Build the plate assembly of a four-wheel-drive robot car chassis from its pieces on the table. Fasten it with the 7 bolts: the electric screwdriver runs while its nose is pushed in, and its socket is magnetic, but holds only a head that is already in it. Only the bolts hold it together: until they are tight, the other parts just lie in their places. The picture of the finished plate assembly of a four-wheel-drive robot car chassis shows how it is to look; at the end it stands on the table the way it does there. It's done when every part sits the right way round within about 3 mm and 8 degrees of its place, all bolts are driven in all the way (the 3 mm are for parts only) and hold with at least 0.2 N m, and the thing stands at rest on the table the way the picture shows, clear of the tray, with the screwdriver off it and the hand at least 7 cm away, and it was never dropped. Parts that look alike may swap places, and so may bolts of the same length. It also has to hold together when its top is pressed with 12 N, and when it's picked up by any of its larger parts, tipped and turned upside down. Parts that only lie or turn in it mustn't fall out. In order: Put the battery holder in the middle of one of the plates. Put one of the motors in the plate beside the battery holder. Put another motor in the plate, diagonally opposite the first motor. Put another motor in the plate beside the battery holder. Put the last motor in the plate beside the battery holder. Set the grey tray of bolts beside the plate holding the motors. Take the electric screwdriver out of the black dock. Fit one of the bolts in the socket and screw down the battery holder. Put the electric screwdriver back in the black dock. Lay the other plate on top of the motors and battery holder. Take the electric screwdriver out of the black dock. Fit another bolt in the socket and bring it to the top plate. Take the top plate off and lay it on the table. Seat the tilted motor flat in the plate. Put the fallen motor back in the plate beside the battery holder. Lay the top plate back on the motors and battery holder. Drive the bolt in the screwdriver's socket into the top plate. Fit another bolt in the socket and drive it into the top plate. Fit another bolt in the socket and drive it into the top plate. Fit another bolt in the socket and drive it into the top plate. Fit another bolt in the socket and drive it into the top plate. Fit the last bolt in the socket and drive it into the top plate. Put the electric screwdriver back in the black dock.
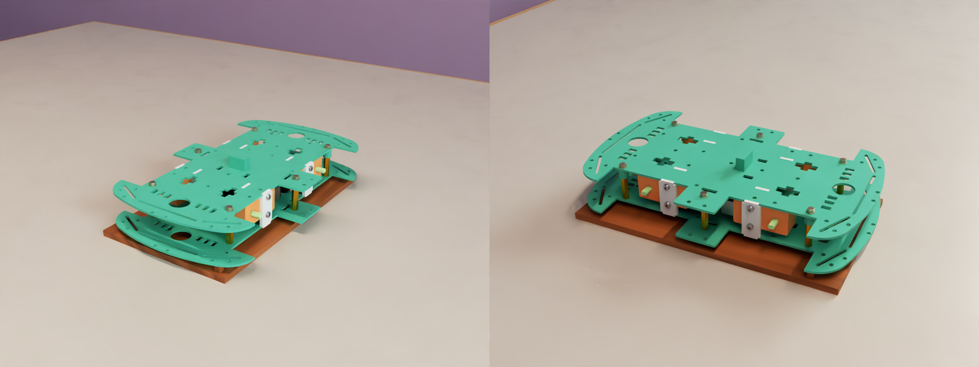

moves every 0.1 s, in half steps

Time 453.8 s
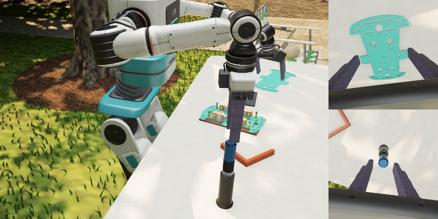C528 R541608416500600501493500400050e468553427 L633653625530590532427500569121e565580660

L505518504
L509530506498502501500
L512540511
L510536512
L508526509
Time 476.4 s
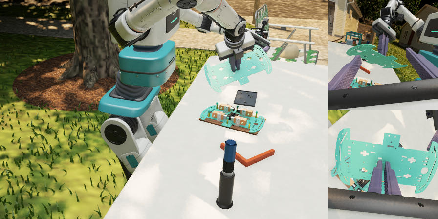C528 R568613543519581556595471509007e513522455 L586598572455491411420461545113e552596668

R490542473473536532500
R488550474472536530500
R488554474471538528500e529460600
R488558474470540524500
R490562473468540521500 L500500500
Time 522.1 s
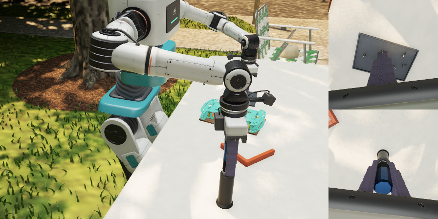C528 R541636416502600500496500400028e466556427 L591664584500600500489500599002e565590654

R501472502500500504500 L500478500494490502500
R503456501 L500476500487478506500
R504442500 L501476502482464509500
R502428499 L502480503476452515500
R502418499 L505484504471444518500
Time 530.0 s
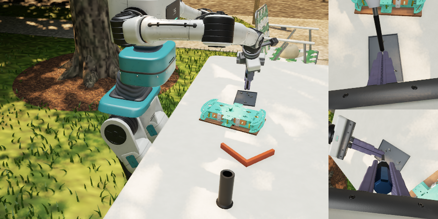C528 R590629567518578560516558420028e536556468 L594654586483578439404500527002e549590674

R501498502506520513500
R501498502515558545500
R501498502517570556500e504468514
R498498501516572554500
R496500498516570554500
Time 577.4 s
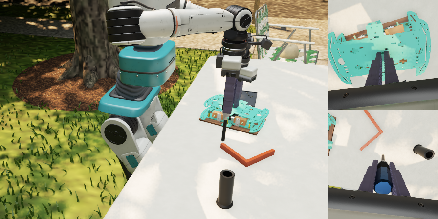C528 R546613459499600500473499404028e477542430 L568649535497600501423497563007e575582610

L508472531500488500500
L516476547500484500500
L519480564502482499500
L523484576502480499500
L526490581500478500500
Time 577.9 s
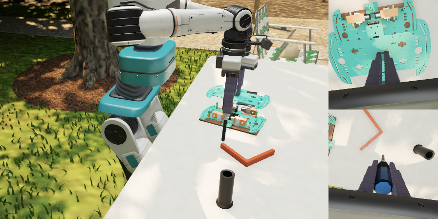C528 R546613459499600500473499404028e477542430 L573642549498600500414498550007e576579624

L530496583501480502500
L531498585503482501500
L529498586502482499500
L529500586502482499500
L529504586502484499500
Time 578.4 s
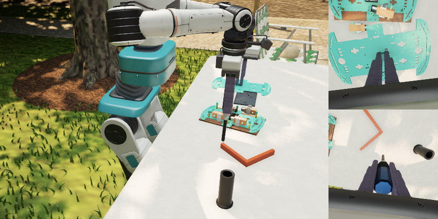C528 R546613459499600500473499404028e477542430 L580641571498600500406498535007e572578647

L529506586502484499500
L528506584500484500500
L527508583500484500500
L527510583502484499500
L529510581502484499500
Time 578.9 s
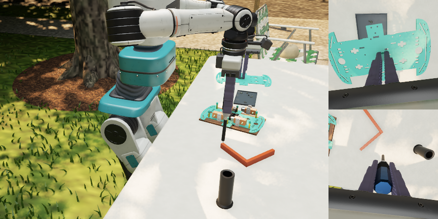C528 R546613459499600500473499404028e477542430 L589644597499600500402499518007e562576666

L529512581502484499500
L528516584502484499500
L526516585502482499500
L526516585500482500500
L527520583500482500500
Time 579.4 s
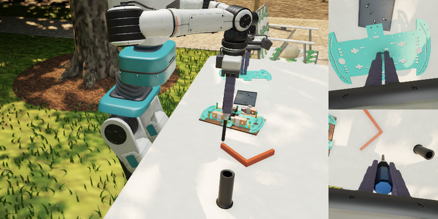C528 R546613459499600500473499404028e477542430 L596647618499600500400499503007e551573678

L525524579502480499500
L522528571501480497500
L520534561501482497500
L514538548502484499500
L509540532502488499500
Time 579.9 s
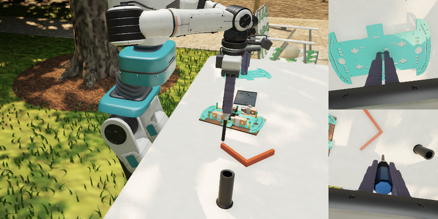C528 R546612459499600500473499404028e477542430 L602657638499600500401499484007e545573683

L506536520500492500500
L502530511500496500500
L501522502
L500514500
L500508500
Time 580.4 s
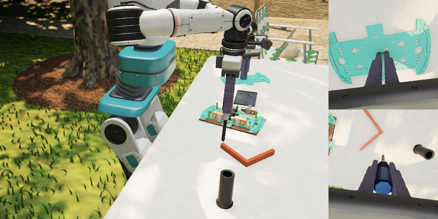C528 R546613459499600499473499404028e477542430 L603664641499600501402499480007e545575682

L500504500
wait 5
L500502500500500500515
L500504500500500500511
hold
hold
hold
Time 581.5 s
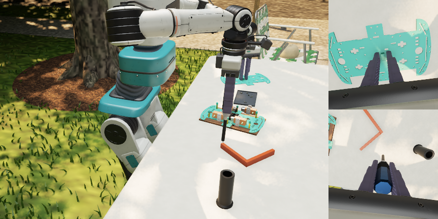C528 R546613459499600499473499404028e477542430 L603665641500600500402500481018e545575682

hold
hold
L498498501
L498494501
L500488500
L502480499
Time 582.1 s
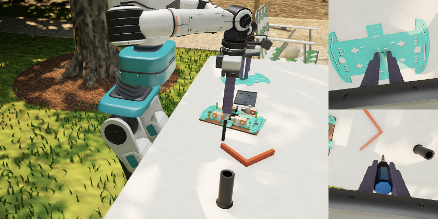C528 R546613459499600500473499404028e477542430 L603663641499600500402500481018e545575683

L502470499
L500460500
L498454501
L497450502
L498458501
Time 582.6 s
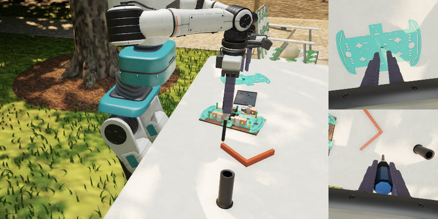C528 R546613459499600500473499404028e477542430 L603651641500600500402500480018e543572684

L502472499e501486502
L500488500
L500494500
hold
hold
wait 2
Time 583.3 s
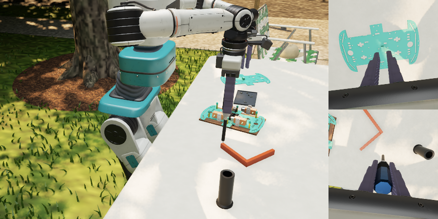C528 R546613459499600499473499404028e477543430 L603648641499600500402499480018e543570685

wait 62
L500500500500500500523
L497498495498498501500
L494494487498496501500
L490490473498492504500
L482484457494486506500
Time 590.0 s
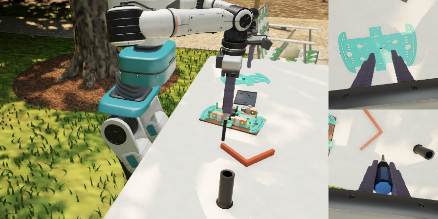C528 R546613459499600499473499404028e477543430 L602647639499600499402499478041e544570684

L474482441493484507500
L469482430493482507500
L466484422494482509500
L467488419494484509500
L465490420494486509500
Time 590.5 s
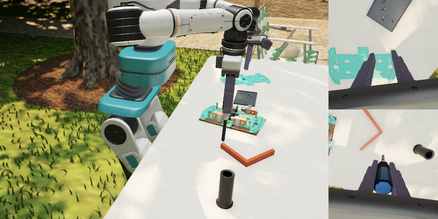C528 R546613459499600499473499404028e477543430 L593643618492599492408489462041e549572680

L466492422494486509500
L466494422494486506500
L468496421494486506500
L468498421494486509500e531508466
L468500421494486509500
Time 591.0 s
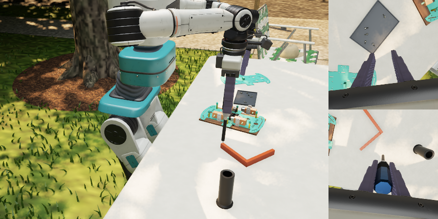C528 R546612459499600499473499404028e477542430 L584641596486598486415481450041e557575672

R500500500502502499500 L469500422495486508500
L467500423495486508500
R498498501500500500500 L466502422495486508500
L468506421495486510500
L468510421495486510500
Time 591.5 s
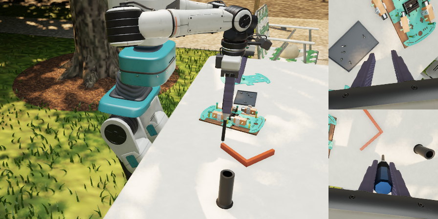C528 R546613459499600500473500404028e477543430 L576641576481596480424473441041e565579659

L468510421495484510500
L471512429495484510500
L475514440495484510500
L481512455497486509500
L486508471497490507500
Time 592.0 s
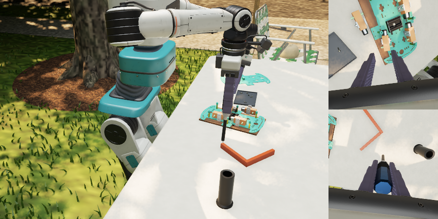C528 R546613459499600500473500404028e477543430 L568645557475593473437463432041e570585648

L493504485
L498502497
hold
hold
hold
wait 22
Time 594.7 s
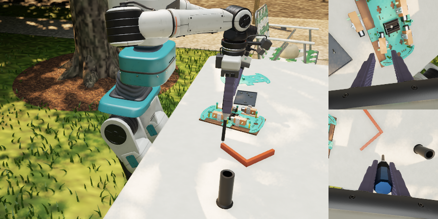C528 R546613459499600500473500404028e477543430 L567646554474592472439462430041e570586647

hold
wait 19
L499502498
L496506498
L493514497
L491524494500502500500e501504494
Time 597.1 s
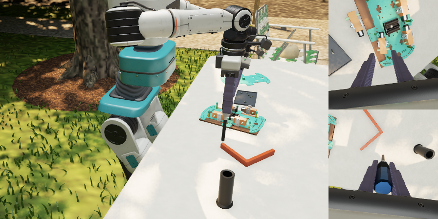C528 R546613459499600500473500404028e477543430 L567647554474592472439462430041e569587647

L491532489
L491532489
L489530490
L494524494
L495516496
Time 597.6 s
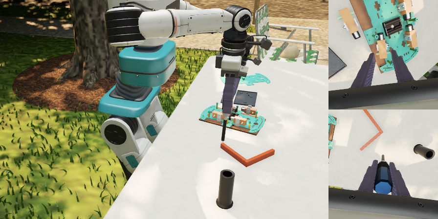C528 R546613459500600500473500404028e477543430 L564656551474592472439462431041e569590644

L498508497
L499504498
hold
hold
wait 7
L500500500500500500460
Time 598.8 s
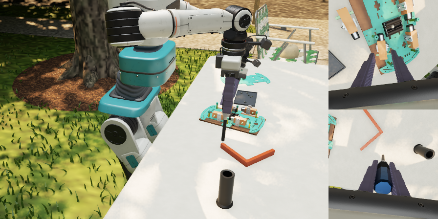C528 R546613459499600500473500404028e477543430 L563657551474592472439462431041e569591644

hold
hold
hold
hold
hold
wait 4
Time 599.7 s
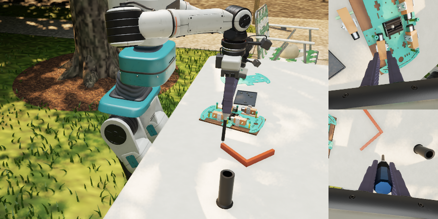C528 R546613459499600500473500404028e477543430 L563657551474592472439462431018e569591644

hold
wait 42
L500498500503500498500
L497496499507498496500
L497492499512498492500
L496490500515496490500
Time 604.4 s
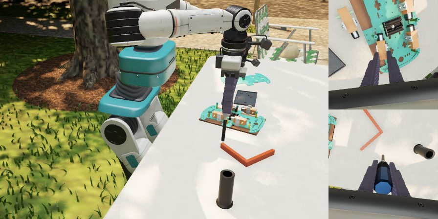C528 R546613459499600500473500404028e477543430 L563656551477594477439467428018e570589641

L492488498520494490500
L491488497521490489500
L490490495522486490500
L490490495522484490500
L491490494519486493500
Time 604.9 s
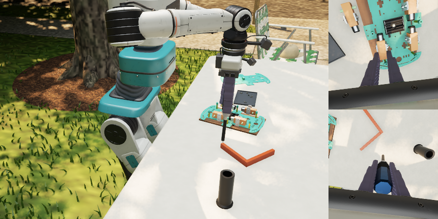C528 R546613459499600500473500404028e477543430 L561653550487599492444486419018e574586629

L495494496514490496500
L499496498508494497500
L497498499
hold
hold
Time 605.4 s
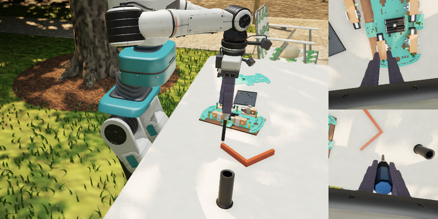C528 R546613459499600500473500404028e477543430 L560652549490600501449496414018e575584623

hold
hold
hold
hold
hold
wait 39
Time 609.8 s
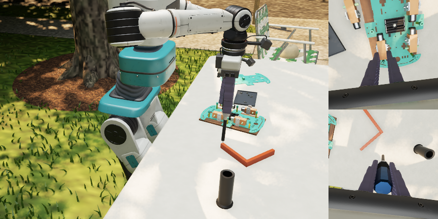C528 R546613459499600500473500404028e477543430 L560652549490600501449496414018e575585623

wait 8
L501502502
L501504502
L501506502
L500508500
L500510500
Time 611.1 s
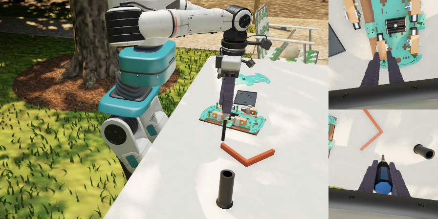C528 R546613459499600500473500404028e477543430 L560654549490600501449496414018e575585624

L500510500
L500508500
L500504500
hold
hold
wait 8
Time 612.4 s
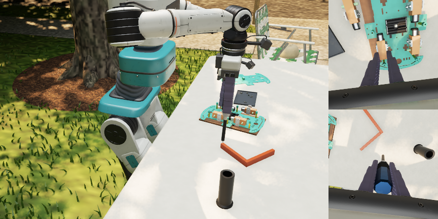C528 R546613459499600500473500404028e477543430 L560655549491600501449496414018e575586624

hold
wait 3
L497502499
hold
L496502498
hold
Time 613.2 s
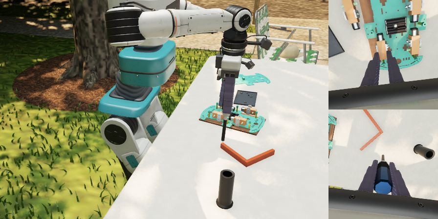C528 R546613459499600500473500404028e477543430 L560655549491600501449496414018e575586624

L496502498
L496502498503502501500
L498502497504502500500
L498502497506500498500
L499504498505500497500
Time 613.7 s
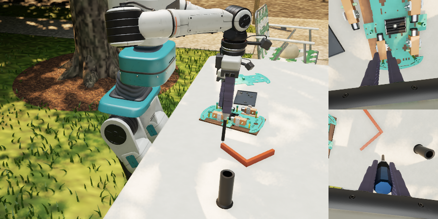C528 R546613459499600500473500404028e477543430 L559655549493600505449500414018e575585620

L502504499
L502504499499500498500
L502504499497500495500
L500504500495500492500
L499504498494500490500
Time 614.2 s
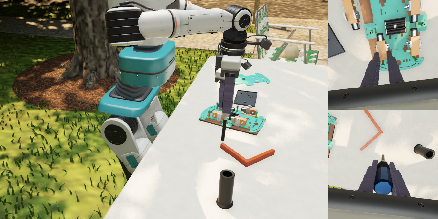C528 R546613459500600500473500404028e477543430 L559656549498600503449501414018e575586621

L499504498495500492500
hold
hold
hold
hold
hold
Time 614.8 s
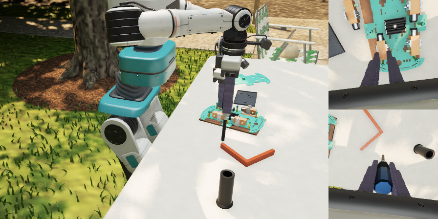C528 R546613459500600500473500404028e477543430 L559656549501600501449501414018e575586622

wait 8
L500502500500500500515
L500502500500500500510
hold
hold
hold
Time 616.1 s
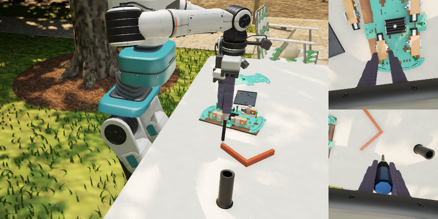C528 R546613459500600500473500404028e477543430 L559656549501600501449501414026e575586622

hold
hold
L502498499
L502494499
L499484498
L497476499
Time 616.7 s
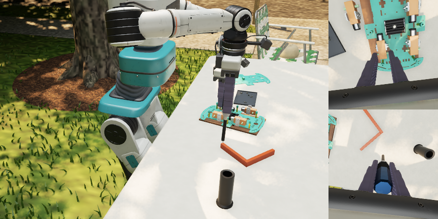C528 R546613459499600500473500404028e477543430 L559654548501600501449501414028e575585621

L498468501
L498460501
L500454500
L501454502
L501462502
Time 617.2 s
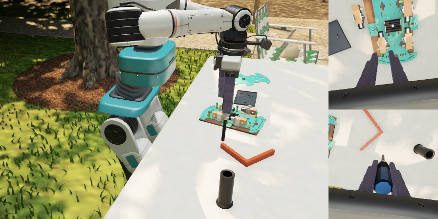C528 R546613459499600500473500404028e477543430 L559642549501600501449501414028e576580621

L500476500
L500488500
hold
hold
hold
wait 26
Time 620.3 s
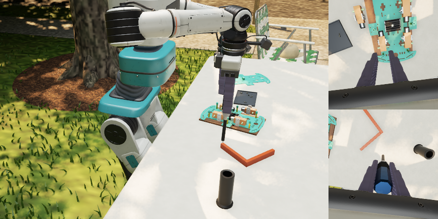C528 R546613459499600500473500404028e477543430 L559640549500600501449501414028e577578621

hold
hold
hold
hold
hold
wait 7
